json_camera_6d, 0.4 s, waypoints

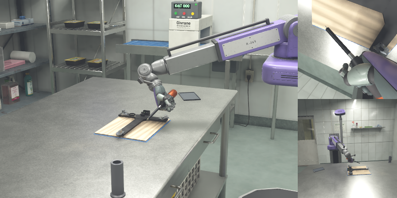R 114 33 1819, 73 25 -64, -5 95 31, 0, tips 36 65 101, 19 31 74, 6 29 74, -8 26 70, -20 27 70. Base. Camera 652, -1 -96 -28
{"arm": {"position": [0.114, 0.033, 1.819], "rotation": [-0.685, 0.190, -0.703, -0.053, 0.950, 0.309], "gripper": 0.000, "thumb": [0.036, 0.065, 0.101], "index": [0.019, 0.031, 0.074], "middle": [0.006, 0.029, 0.074], "ring": [-0.008, 0.026, 0.070], "little": [-0.020, 0.027, 0.070]}, "base": [0.000, 0.000, 0.000]}

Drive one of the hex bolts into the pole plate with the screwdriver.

{"arm": {"position": [0.085, 0.048, 1.840], "rotation": [-0.463, 0.232, -0.855, -0.374, 0.824, 0.426], "gripper": 0.000, "thumb": [0.034, 0.068, 0.100], "index": [0.020, 0.030, 0.070], "middle": [0.006, 0.029, 0.074], "ring": [-0.009, 0.029, 0.054], "little": [-0.018, 0.027, 0.054]}, "base": [0.000, 0.000, 0.000]}
